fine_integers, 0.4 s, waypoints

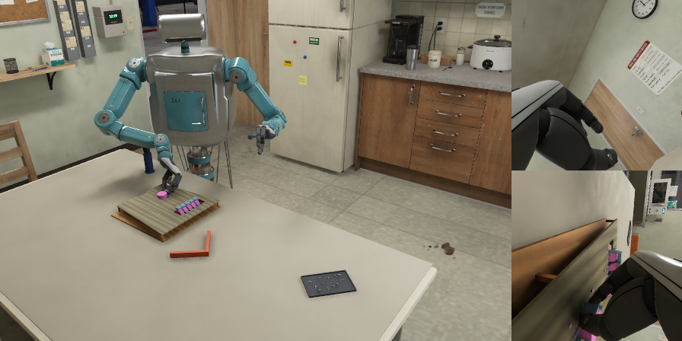R 483 3 49, 67 -22 -71, 32 95 0, 4, tips 16 33 124, 16 61 125, 7 45 63. L 488 400 261, 88 0 -47, -47 0 -88, 14, tips 15 -26 124, 15 -68 125, 6 -44 74. Base. Camera 2015 652 899, -89 -16 -43, -16 99 -3
48318,289,4931,3786,23344,-1562,422,1557,3346,12413,1561,6059,12514,689,4477,6297,48824,39979,26079,-15574,15638,-9366,1433,1502,-2624,12432,1515,-6759,12489,648,-4355,7398,0,0,0

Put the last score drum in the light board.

47879,84,10509,4242,24848,-1170,0,1653,4613,12021,1751,4867,12116,687,4478,6285,48823,39977,26084,-15572,15640,-9363,1424,1523,-2665,12433,1510,-6758,12486,648,-4358,7411,0,0,0
